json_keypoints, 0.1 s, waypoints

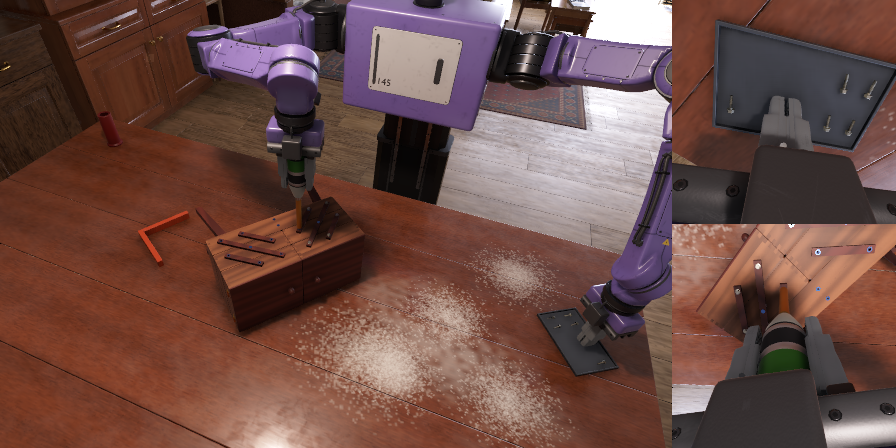R 492 -115 287, 1 0 -100, 26 -97 0, 37. L 426 511 26, 1 -2 -100, -81 -58 0, 2. Base. Camera 1066 182 785, -68 -25 -69, -38 93 3
{"right": {"points": [491.0, -114.7, 406.9, 484.3, -87.7, 286.8, 499.1, -142.5, 287.1]}, "left": {"points": [424.6, 513.7, 146.2, 417.4, 504.5, 26.3, 435.2, 517.2, 26.3]}, "base": [0.0, 0.0, 0.000]}

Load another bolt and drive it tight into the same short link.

{"right": {"points": [491.8, -114.9, 403.6, 485.9, -92.4, 283.5, 498.0, -137.9, 283.6]}, "left": {"points": [424.9, 513.5, 165.0, 418.2, 504.7, 45.1, 434.5, 516.2, 45.0]}, "base": [0.0, 0.0, -0.001]}
